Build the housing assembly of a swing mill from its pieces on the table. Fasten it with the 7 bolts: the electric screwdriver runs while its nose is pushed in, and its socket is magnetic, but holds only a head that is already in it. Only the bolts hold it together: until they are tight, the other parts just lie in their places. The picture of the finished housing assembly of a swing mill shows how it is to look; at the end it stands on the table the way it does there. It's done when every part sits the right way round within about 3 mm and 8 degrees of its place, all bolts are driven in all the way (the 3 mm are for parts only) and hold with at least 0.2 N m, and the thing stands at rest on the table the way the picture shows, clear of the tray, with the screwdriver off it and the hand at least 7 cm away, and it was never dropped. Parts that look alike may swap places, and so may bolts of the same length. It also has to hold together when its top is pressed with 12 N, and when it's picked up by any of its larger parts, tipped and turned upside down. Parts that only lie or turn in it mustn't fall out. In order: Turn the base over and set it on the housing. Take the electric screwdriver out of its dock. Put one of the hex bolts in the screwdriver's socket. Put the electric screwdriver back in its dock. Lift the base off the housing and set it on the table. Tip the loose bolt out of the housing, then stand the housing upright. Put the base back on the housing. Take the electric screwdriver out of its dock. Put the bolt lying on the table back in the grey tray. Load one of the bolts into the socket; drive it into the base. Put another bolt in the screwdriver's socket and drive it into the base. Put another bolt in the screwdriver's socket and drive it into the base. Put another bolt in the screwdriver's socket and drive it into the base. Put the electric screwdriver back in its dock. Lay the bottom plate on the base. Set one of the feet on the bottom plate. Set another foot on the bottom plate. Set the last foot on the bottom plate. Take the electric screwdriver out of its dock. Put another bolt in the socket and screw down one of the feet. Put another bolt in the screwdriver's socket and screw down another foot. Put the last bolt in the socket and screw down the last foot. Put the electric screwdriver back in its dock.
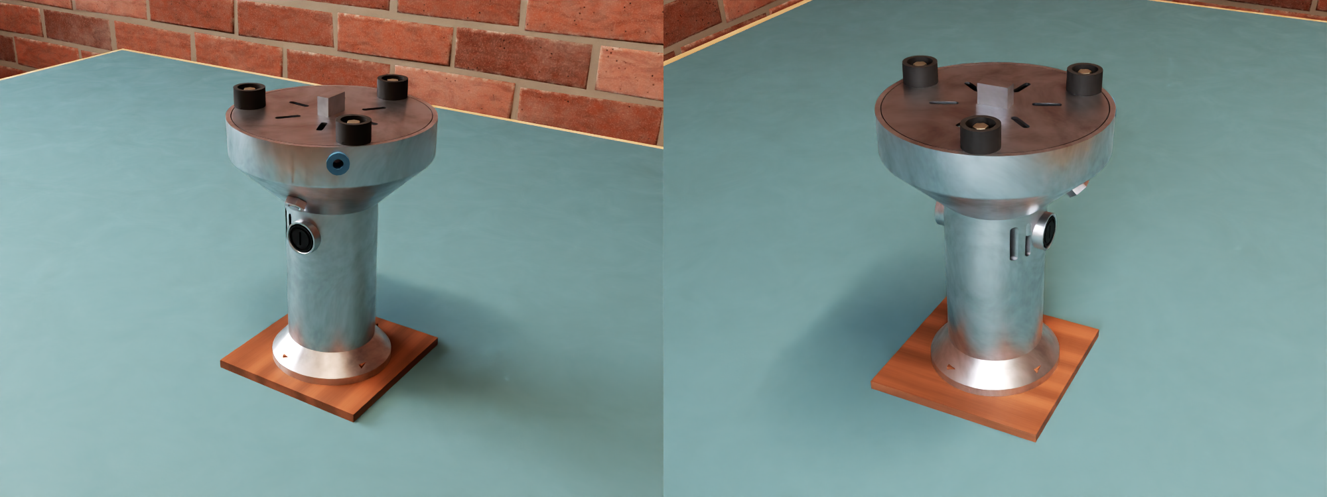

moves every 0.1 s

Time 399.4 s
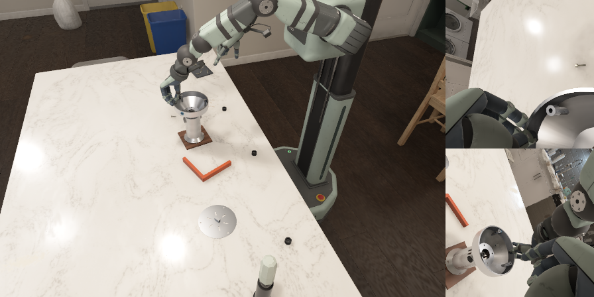C545 R502639502482598510423493437061t513489603i513589604m505537563r492534555e520552562 L454671483508597477590483459000t516462603i519453605m503459606r490466600e530579477

hold
Lt496474484i498520490m502507496
Li498521489m502504498
hold
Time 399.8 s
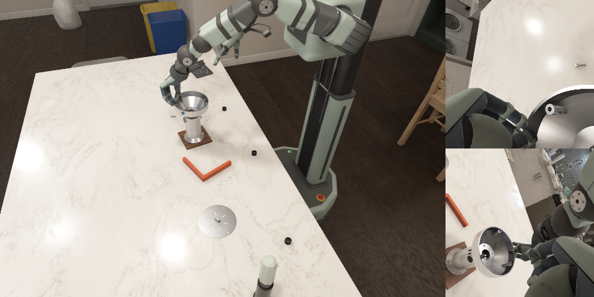C545 R502639502482598510423493437061t513489603i513589604m505537563r492534555e520552562 L454671483508597477590483459000t516462603i518453605m503459606r490467600e530579477

Lm501508495
Li498520490m501509495
Lm502508495
Lm502505498
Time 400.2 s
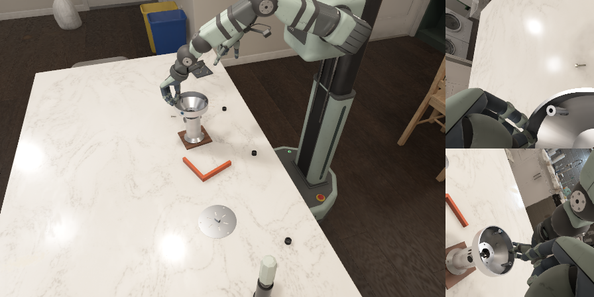C545 R502639502482598510423493437061t513489603i513589604m505537563r492534555e520552562 L454671483508597477590483459000t515462603i518453605m504459606r490467600e530579477

Lm502506497
Li498519490m500513492
Lt496474484m501512493
hold
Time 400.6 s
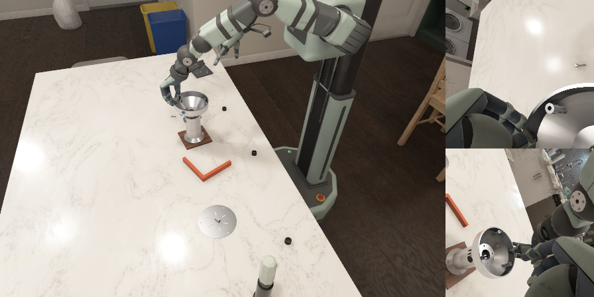C545 R502639502482598510423493437061t513489603i513589604m505537563r492534555e520552562 L454671482508597477590483459000t515463603i517453605m503460606r490466600e530579477

Li499521490m501509495
L502499499498501500500i499521489m501507496
L502498498496501501500m501505497
L501498498496501501500m502503498
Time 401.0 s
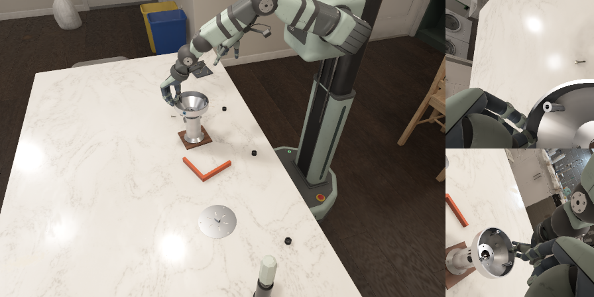C545 R502639502482598510423493437061t513489603i513589604m505537563r492534555e520552562 L454671482507596474590482459000t515462603i518452605m502461605r490467600e530579478

L501498499497501500500i498521489
L501499499498501500500i498520490m502505497
Lt496474484m501510494
Li497519491m501511494
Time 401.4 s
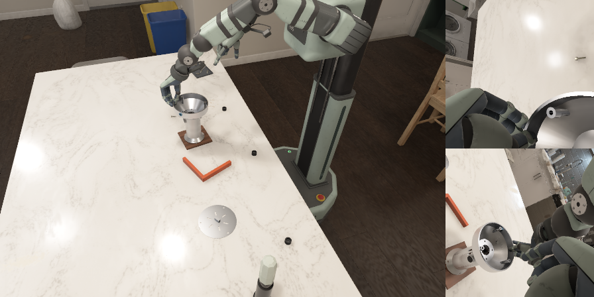C545 R502639502482598510423493437061t513489603i513589604m505537563r492534555e520552562 L453671481506596471589482458000t515463603i519453605m506458606r490466600e530578479

L502498501m500514492
Li497518491m499516490
Li497517492m501513493
Lm501510494
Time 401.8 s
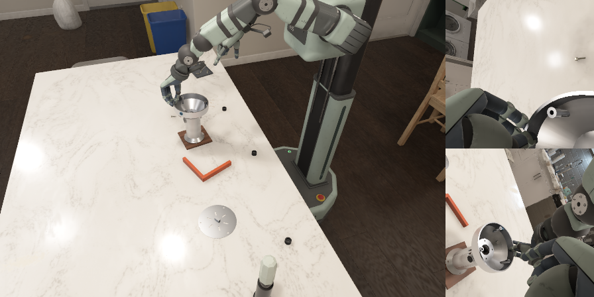C545 R502639502482598510423493437061t513489603i513589604m505537563r492534555e520552562 L454671481506596471589482458000t514463603i518453605m503460606r490466600e530578479

Li497518491m501508495
Li498520490m502506497
hold
Li497518491
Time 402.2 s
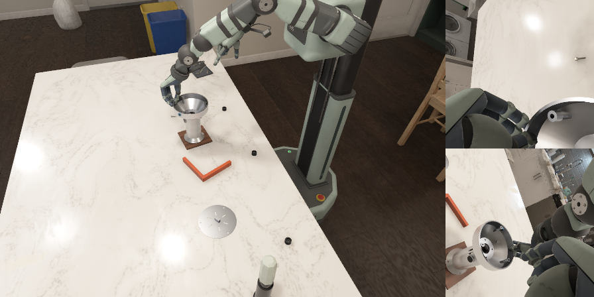C545 R502639502482598510423493437061t513489603i513589604m505537563r492534555e520552562 L454671481506596471589482458000t514464603i519454605m504458607r490465600e530578479

Li497516492m501512493
Lm500514491
Lm501513492
Lt498473484i498518491m501510495
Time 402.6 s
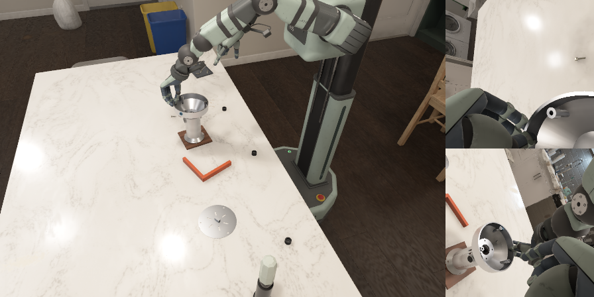C545 R502639502482598510423493437061t513489603i513589604m505537563r492534555e520552562 L454671481506596471589482458000t514463603i518454605m503459606r490466600e530578479

Lm501509495
Li498519490
Li499520490m500513492
Lm500514491
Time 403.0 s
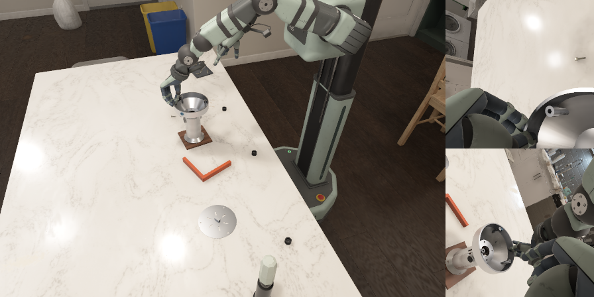C545 R502639502482598510423493437061t513489603i513589604m505537563r492534555e520552562 L454671481506596471589482459000t515463603i518454605m504459606r490466600e530578479

Li498518490
Li498519490m501510494
Lt497473483m501507496
Li498518491m501505497
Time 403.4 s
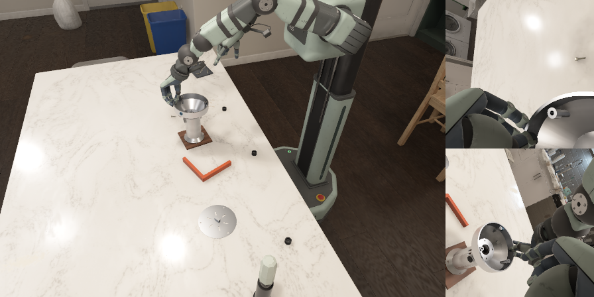C545 R502639502482598510423493437061t513489603i513589604m505537563r492534555e520552562 L454671481506596471589482458000t514464603i519454605m502460606r490466600e530578479

Li497517492m502505498
hold
Lm502508496
Li497516492m501511493
